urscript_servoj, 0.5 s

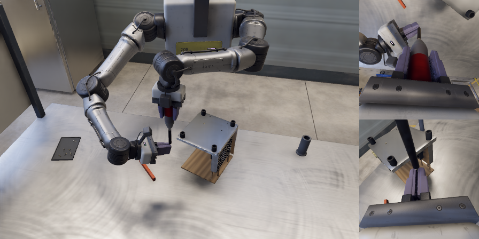R joints 57 40 -66 73 142 -76 87, 554 -163 219, -25 94 -25, 97 26 0, 2. L joints 95 -10 -83 58 91 -97 50, 550 -149 380, 0 -1 -100, 31 95 -1, 34. Torso joints 371. Base. Camera 1281 -154 960, -77 4 -64, 6 100 -1
servoj([0.9863, 0.6982, -1.1508, 1.2675, 2.4855, -1.3226, 1.5203]) # right
rq_move(250) # right
servoj([1.6628, -0.1697, -1.4445, 1.0160, 1.5853, -1.6999, 0.8805]) # left
rq_move(164) # left
set_torso([0.371])
set_base([0.000, 0.000, 0.0000])

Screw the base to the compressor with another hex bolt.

servoj([0.9863, 0.6978, -1.1492, 1.2670, 2.4883, -1.3235, 1.5198]) # right
rq_move(255) # right
servoj([1.6633, -0.1714, -1.4444, 1.0169, 1.5780, -1.7037, 0.7826]) # left
rq_move(255) # left
